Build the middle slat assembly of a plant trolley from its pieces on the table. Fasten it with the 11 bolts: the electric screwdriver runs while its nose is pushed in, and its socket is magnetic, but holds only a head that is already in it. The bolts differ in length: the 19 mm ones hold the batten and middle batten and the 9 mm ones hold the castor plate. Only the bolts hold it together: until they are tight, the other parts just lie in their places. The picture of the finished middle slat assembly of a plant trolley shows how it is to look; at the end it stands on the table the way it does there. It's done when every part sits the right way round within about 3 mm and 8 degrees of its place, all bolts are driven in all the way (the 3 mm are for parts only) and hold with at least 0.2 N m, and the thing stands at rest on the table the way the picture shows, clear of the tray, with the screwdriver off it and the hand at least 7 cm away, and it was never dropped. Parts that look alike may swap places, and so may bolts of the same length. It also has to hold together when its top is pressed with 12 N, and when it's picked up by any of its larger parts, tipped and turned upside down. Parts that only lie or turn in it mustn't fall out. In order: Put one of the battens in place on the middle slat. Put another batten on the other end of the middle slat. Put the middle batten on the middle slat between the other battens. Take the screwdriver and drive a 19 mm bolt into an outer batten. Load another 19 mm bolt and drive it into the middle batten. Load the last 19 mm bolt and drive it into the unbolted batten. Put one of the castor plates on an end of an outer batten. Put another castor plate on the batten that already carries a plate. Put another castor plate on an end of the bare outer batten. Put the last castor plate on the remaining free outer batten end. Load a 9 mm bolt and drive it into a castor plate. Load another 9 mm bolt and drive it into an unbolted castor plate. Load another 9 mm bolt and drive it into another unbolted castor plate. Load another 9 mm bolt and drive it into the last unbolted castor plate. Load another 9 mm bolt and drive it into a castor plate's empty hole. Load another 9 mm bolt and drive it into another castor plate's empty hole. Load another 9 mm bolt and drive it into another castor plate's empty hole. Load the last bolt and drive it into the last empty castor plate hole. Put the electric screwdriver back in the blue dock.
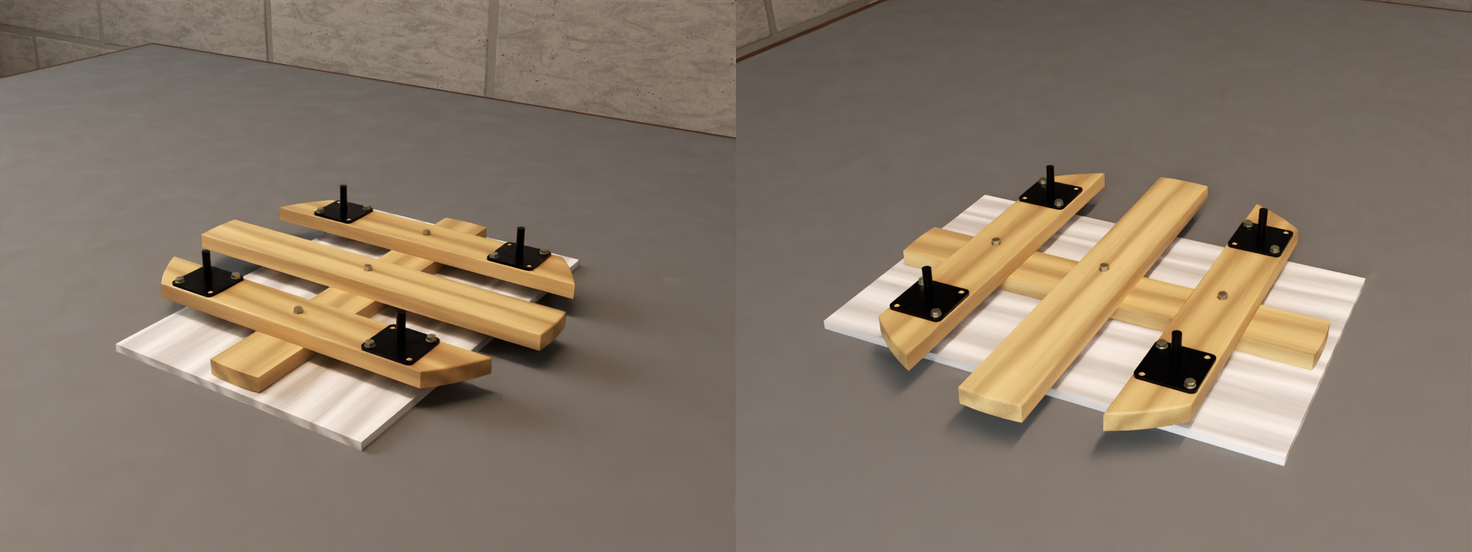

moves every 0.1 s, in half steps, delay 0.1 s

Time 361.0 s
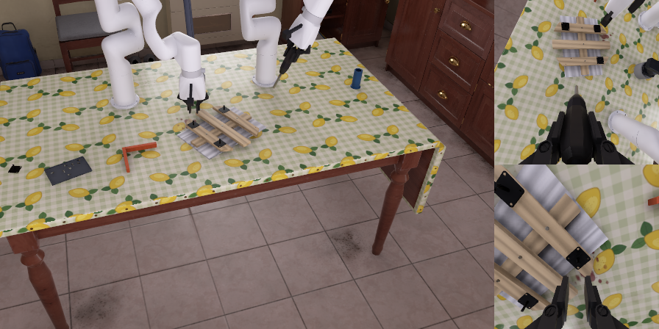C541 R451776654501600500400501498021e377660705 L548724672461592496440478577031e528661771

R416498426500474500500
R418500428500474500500
R414500427500476500500
R413502431499474502500
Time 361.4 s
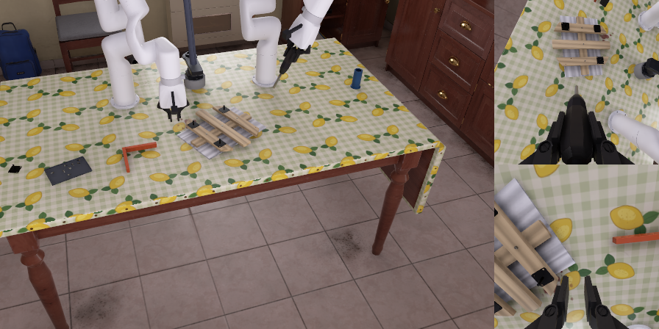C541 R434776639501600500402501480021e374660706 L548724672461592496440478577031e528661771

R410504432499474502500
R407504429499472502500
R402504430500474500500
R400502437500474500500
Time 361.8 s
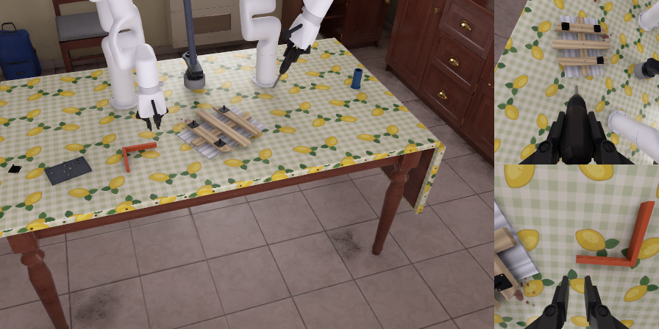C541 R413776623500600500409500460021e373660702 L548724672461592495440478577031e527661771

R394502442500472500500
R398504449500472500500
R395506453498472499500
R400506456497472501500
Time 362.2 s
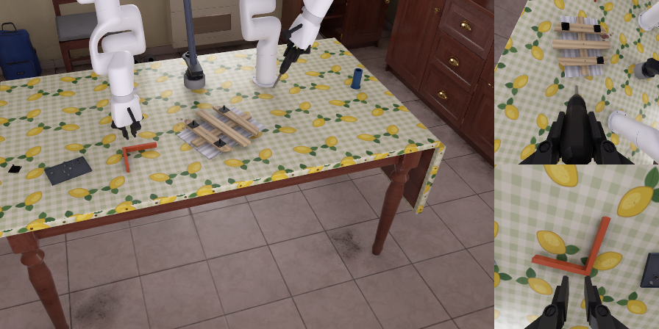C541 R391777611501600501418501443021e373660698 L548724672461592495440478577031e527661771

R399504456499472502500
R392504458499470502500
R390504464500472500500
R388504469500472500500
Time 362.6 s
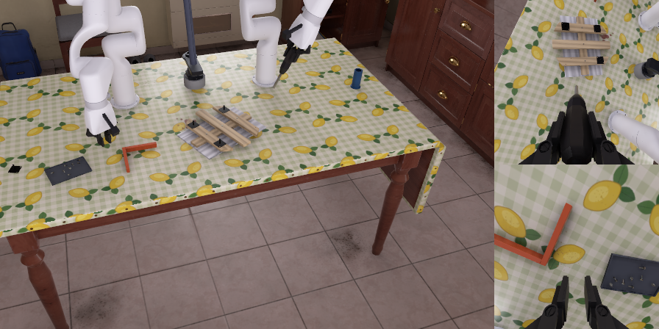C541 R373778604500600500430500428021e373660693 L548724672461592495440478577031e527661771

R389504472500472500500
R389504474498470499500
R393504479500470500500
R394504484500472500500e497514457
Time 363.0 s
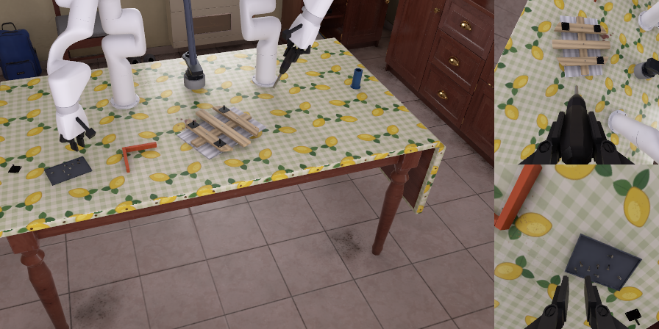C541 R347779597501600500449501414021e371663682 L548724672461592495440478577031e527661771

R392504485498472499500
R388502484499472502500
R387500479499472502500
R388498476500470500500
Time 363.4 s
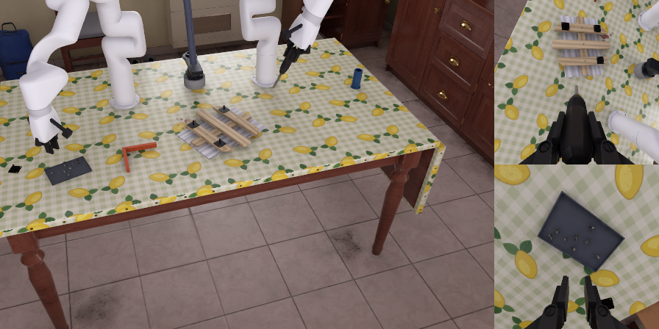C541 R324779594500600501467501406021e369667672 L548724672461592495440478577031e527661771

R389502480500472500500
R389506480498472499500
R400520486500474500500
R426534489500482500500
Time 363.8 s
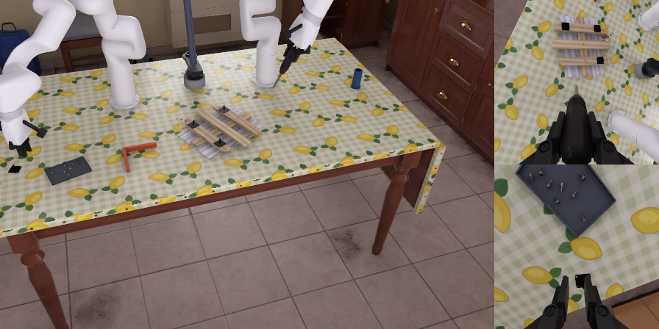C541 R301781590501600501487501401021e361674662 L548724672461592495440478577031e527661771

R457544491500488500500
R482542497
R492528500
R501514498497500501500
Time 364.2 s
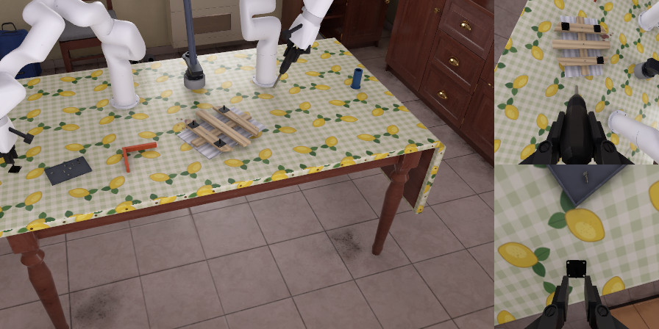C541 R293788588501600502494502400021e357679657 L548724672461592496440478577031e528661771

R499510502
hold
hold
hold
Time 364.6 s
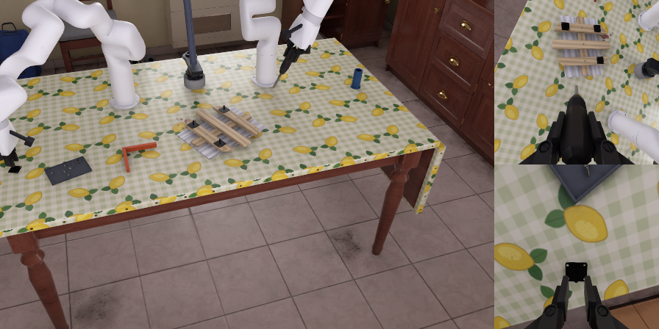C541 R293790588501600501494501400021e357679657 L548724672461592496440478577031e528661771

hold
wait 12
R500508500
R499520502499502502500
R501528503
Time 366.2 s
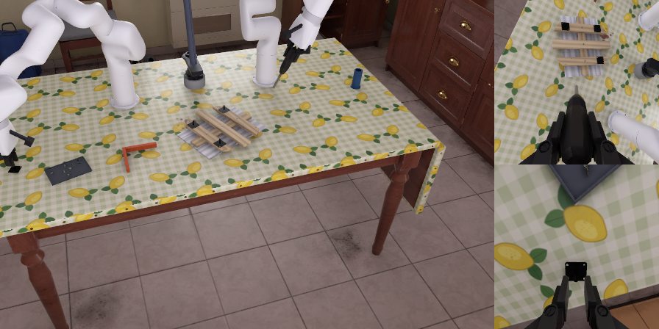C541 R293790588500600500494501400021e357679657 L548724672461592496440478577031e528661771

R501524503
R500516500
R497512501500500500478
hold
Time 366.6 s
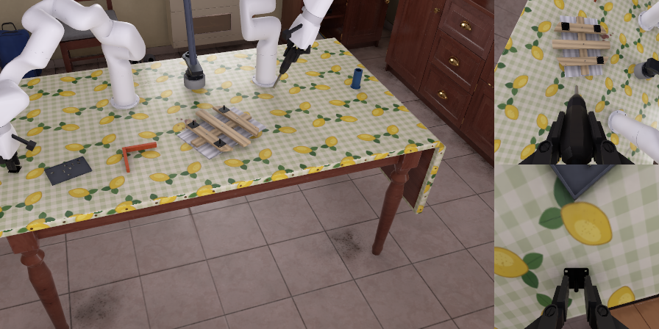C541 R293795589500600500493500400021e356681655 L548724672461592496440478577031e528661771

hold
hold
R500500500
hold
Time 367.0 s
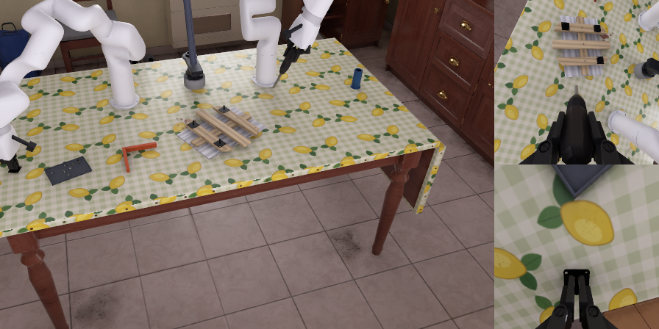C541 R293796589500600500493500400005e356681655 L548724672461592496440478577031e528661771

hold
hold
hold
hold
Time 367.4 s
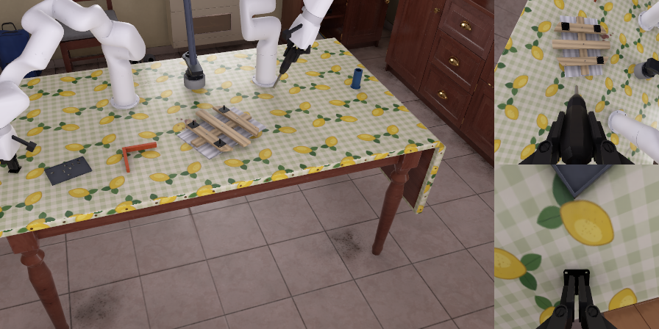C541 R293796588500600500493500400004e356681655 L548724672461592496440478577031e528661771

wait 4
Re473492519
hold
hold
R505500497
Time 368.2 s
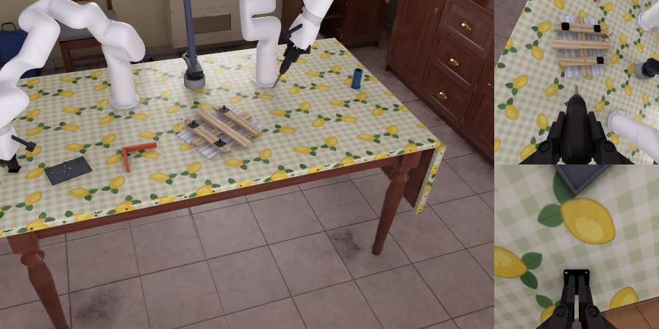C541 R293796589500600500493500400004e352681657 L548724672461592495440478577031e528661771

hold
hold
hold
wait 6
R500500500
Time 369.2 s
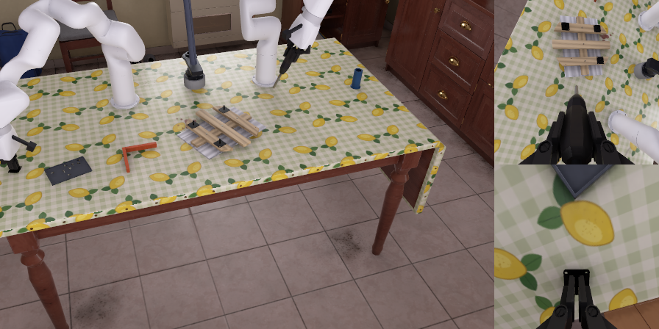C541 R293796589500600500493500400004e352680657 L548724672461592496440478577031e528661771

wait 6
R500492500
R500482500
R504458501500502500500
R511434504500504500500
R537426507500512500500
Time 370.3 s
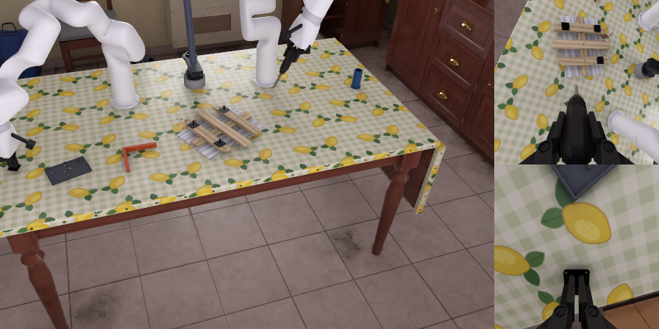C541 R293792589500600501493501400004e353679659 L548724672461592496440478577031e528661771

R570438518500520500500
R594468527503526499500
R602482530500532500500
R604494528501534498500
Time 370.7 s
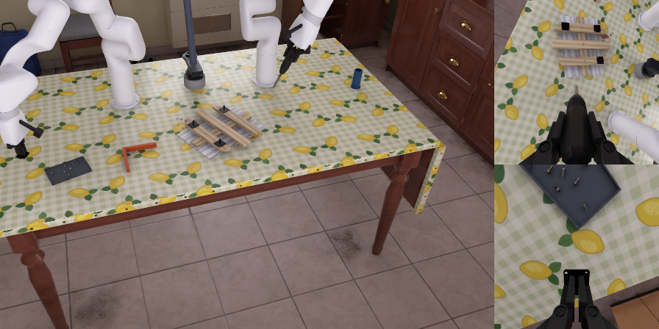C541 R308779593500600500477500403004e363668672 L548724672461592496440478577031e528661771

R608500531503532499500
R605498533502532501500
R606500531500532500500
R608504531500532500500
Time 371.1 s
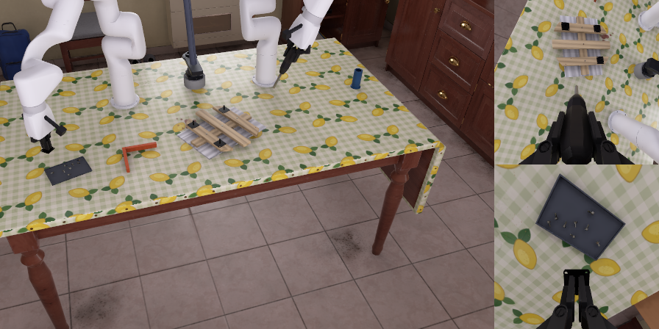C541 R329779599500600500455500410004e368663683 L548724672461592496440478577031e528661771

R617500528500532500500
R614500529502532501500
R604496528501532498500
R604494528501534498500
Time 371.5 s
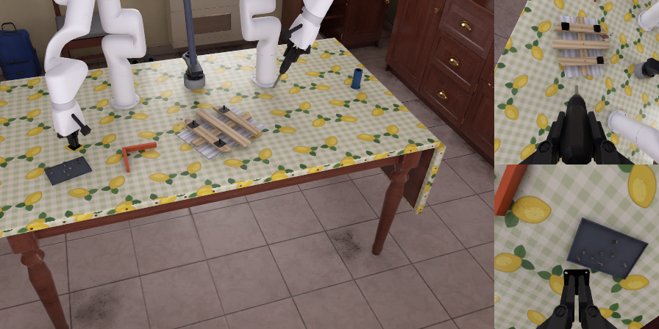C541 R350779605499600500438500421004e370661691 L548724672461592496440478577031e528661771

R604494528500534500500
R608494530500532500500
R604494528500532500500
R604496530501532498500
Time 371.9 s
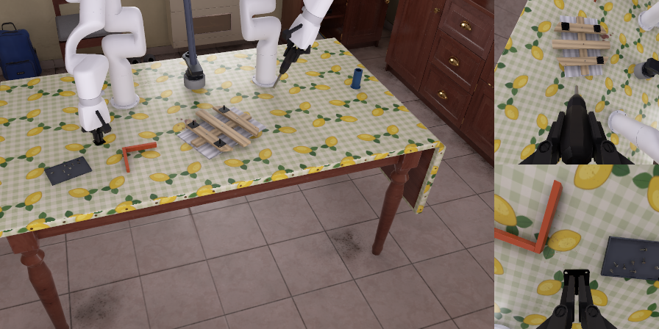C541 R371778611499600500421500438004e372660699 L548724672461592496440478577031e528661771

R608498531501532498500
R611498533501534498500
R607500533502532501500
R604498535500532500500
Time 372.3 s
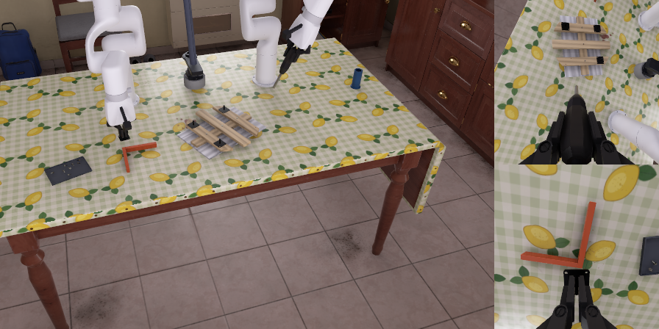C541 R396777618500600501408500461004e374660703 L548724672461592496440478577031e528661771

R605494533500532500500
R606494531501534498500
R608496531501532498500
R606500531500532500500
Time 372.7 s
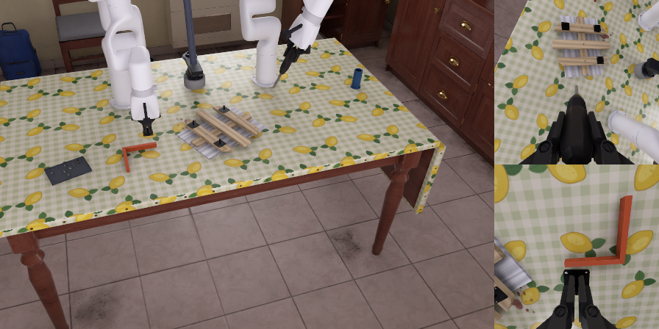C541 R418777624500600501401500483004e376660703 L548724672461592496440478577031e528661771

R604496528500532500500
R603496526500532500500
R608498529501534498500
R609500532500532500500
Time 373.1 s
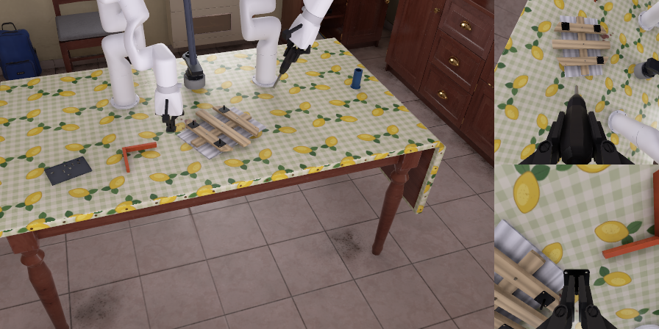C541 R437776630500600500400500503004e380660699 L548724672461592496440478577031e528661771

R608498536500532500500
R606498535500532500500
R605498533501534498500
R608498529501532498500
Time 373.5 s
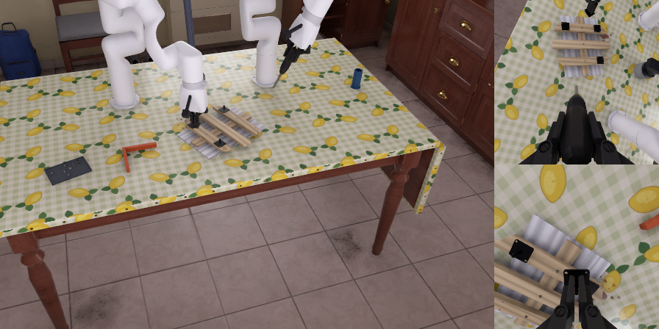C541 R459776637500600501404500526004e386662692 L548724672461592496440478577031e527661771

R613496527498532499500
R611498526500532500500
R611494526500534500500
R609494528500534500500
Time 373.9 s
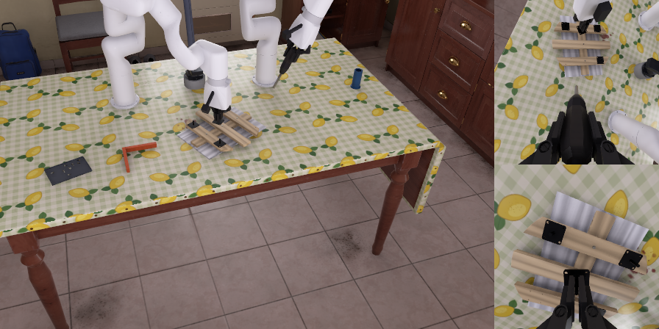C541 R485775643500600501414500551004e400668682 L548724672461592496440478577031e527661771

R608496529498532499500
R595508523498530499500
R586520519500526500500
R566534516500520500500
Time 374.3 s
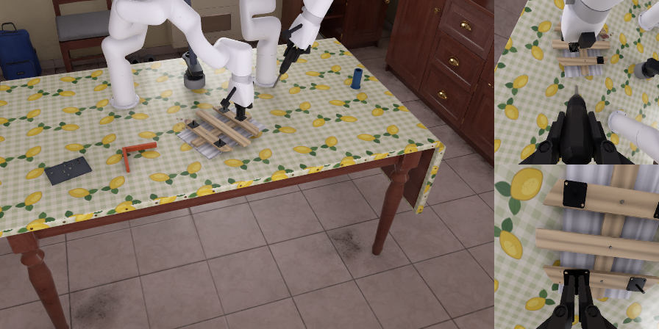C541 R503775648500600500426500567004e409674679 L548724672461592496440478577031e528661771

R536546513
R511546504499504497500
R500536500
R498520499
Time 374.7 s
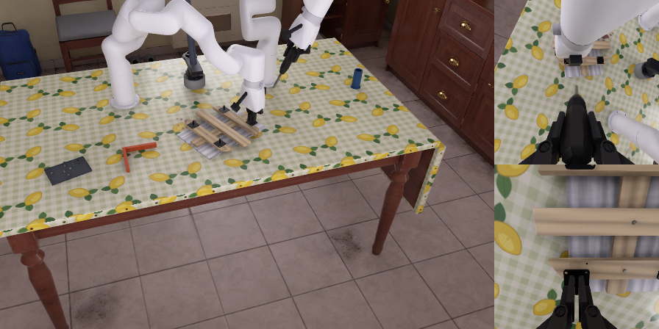C541 R513784650500600500432500574004e418682677 L548724672461592496440478577031e528661771

R497510501
R498506499
R498502499
hold
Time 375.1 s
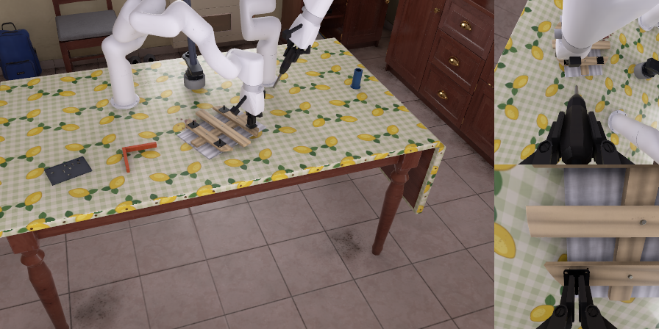C541 R512786650501600500432500573004e418682676 L548724672461592496440478577031e528661771

hold
hold
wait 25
R499500502
R497502503499502502500
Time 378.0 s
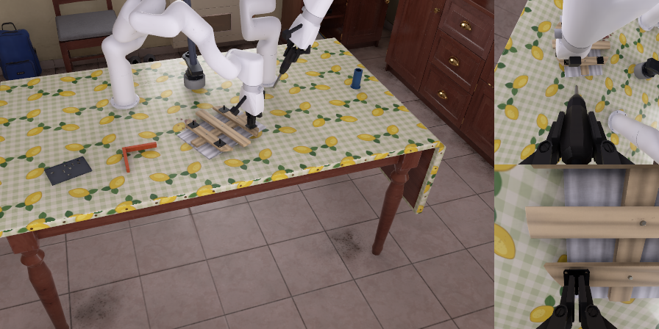C541 R512787650501600500432500573004e418682676 L548724672461592496440478577031e528661771

R496504505
R499508504
R498510499
R498510499
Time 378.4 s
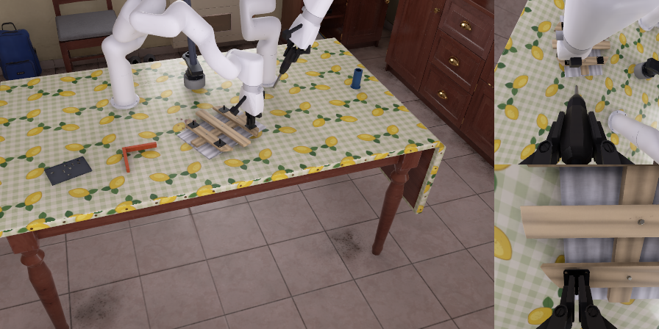C541 R512788651500600500433500574004e419682677 L548724672461592496440478577031e528661771

R498506499
R497504501
hold
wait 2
Re505498510
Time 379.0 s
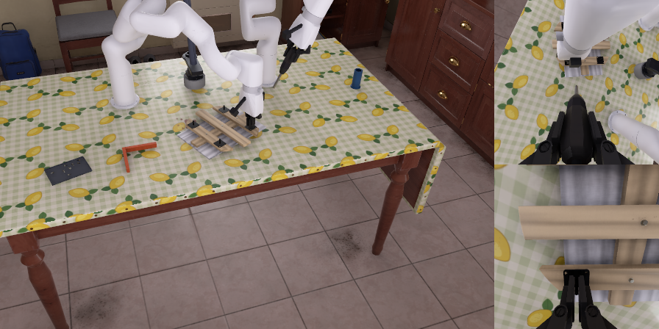C541 R512788651500600500433500574004e419682677 L548724672461592496440478577031e528661771

hold
hold
hold
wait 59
R497502501500500500514
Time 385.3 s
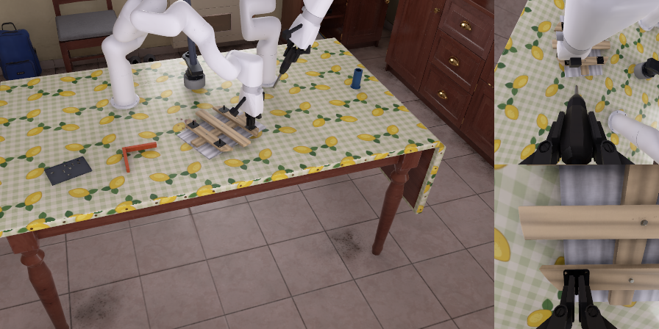C541 R512788651500600500433500574004e419682678 L548724672461592496440478577031e528661771

hold
hold
hold
R502494501
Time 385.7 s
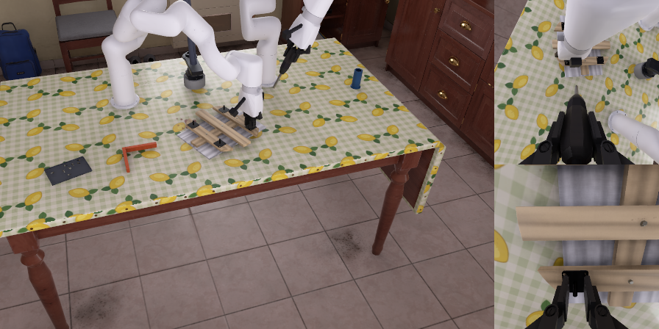C541 R511789651500600500433500574019e419682678 L548724672461592496440478577031e528661771

R500484500
R496466499500498500500
R489440496500496500500
R471432491500490500490
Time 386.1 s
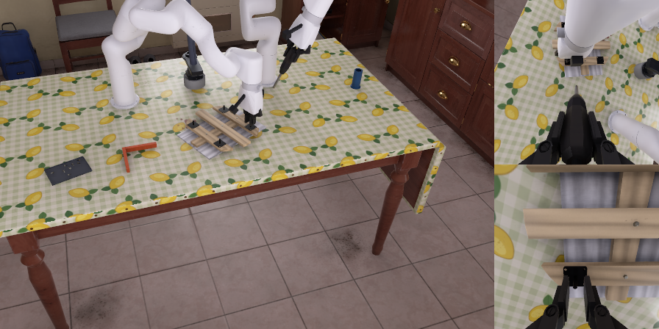C541 R511784651500600500432500573020e418680679 L548724672461592496440478577031e528661771

R441446480499478497500
R413476469499466497500
R402496463497462495500
R405504468499462496500 L500498500
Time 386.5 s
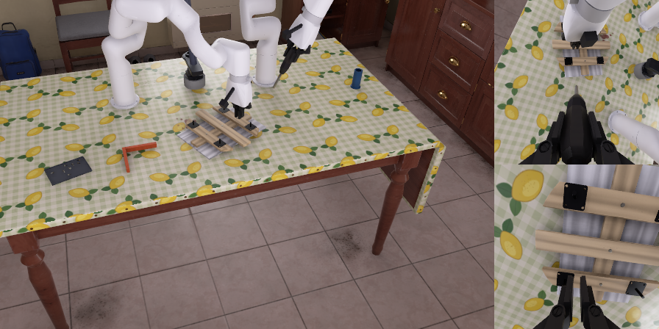C541 R498775646502600499421502561010e407672681 L548724672461592496440478577031e528661771

R400508465499462497500
R400504456497462495500
R402504463497462495500
R399506467497462497500
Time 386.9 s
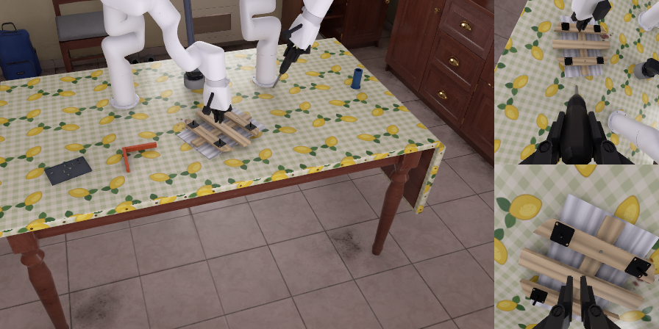C541 R475776638506600498406507533010e392664687 L548724672461592496440478577031e528661771

R398506464495462496500
R401506463495462496500
R402510463495462496500
R402508463495462496500
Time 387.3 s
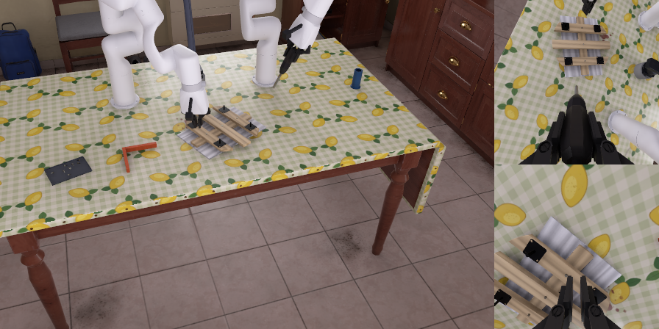C541 R457778632509600497401510510010e386662692 L548724672461592496440478577031e528661771

R401508467495462496500
R397506466495462496500
R396506465494462498500
R398506464492462498500
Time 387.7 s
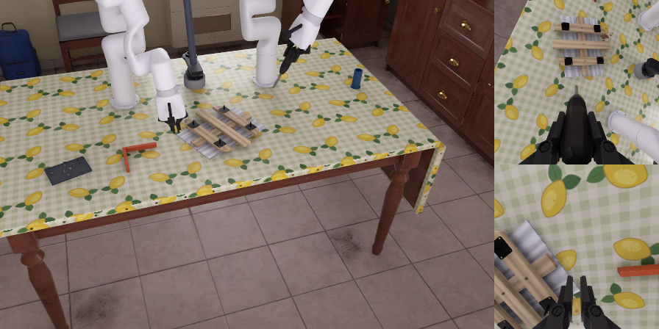C541 R436779625513599496402512483010e380660697 L548724672461592496440478577031e528661771

R399508467492460498500
R399508467492462498500
R396506463492462498500
R400506465492462498500
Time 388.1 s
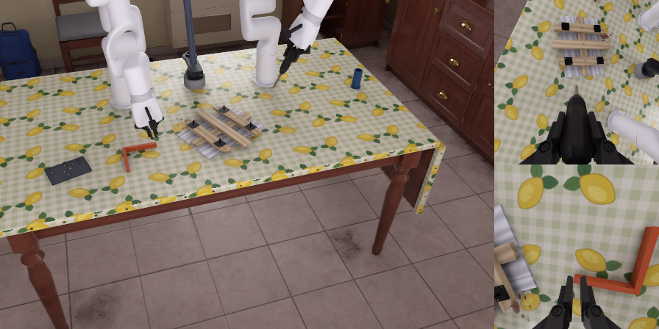C541 R415780618516599495411513456010e376660700 L548724672461592495440478577031e528661771

R403510468492462498500
R403510468492462498500
R405508468490462497500
R402508465490462497500
